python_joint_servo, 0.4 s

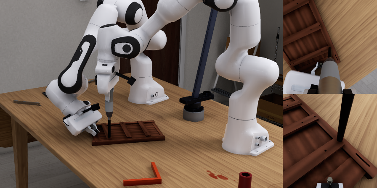R joints 39 42 -18 112 74 69 28, 516 -37 29, -40 69 -61, 86 50 1, 2. L joints -15 13 52 128 -15 46 3, 490 39 210, 0 2 -100, 71 71 1, 32. Camera 1359 1529 774, -54 -78 -31, -83 56 2
right.servo_j([0.676, 0.739, -0.308, 1.954, 1.296, 1.202, 0.485])
right.gripper.move(0.002)
left.servo_j([-0.260, 0.220, 0.915, 2.232, -0.267, 0.801, 0.045])
left.gripper.move(0.032)

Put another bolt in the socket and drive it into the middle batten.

right.servo_j([0.676, 0.745, -0.307, 1.954, 1.297, 1.196, 0.483])
right.gripper.move(0.000)
left.servo_j([-0.281, 0.170, 0.939, 2.220, -0.207, 0.842, 0.002])
left.gripper.move(0.000)
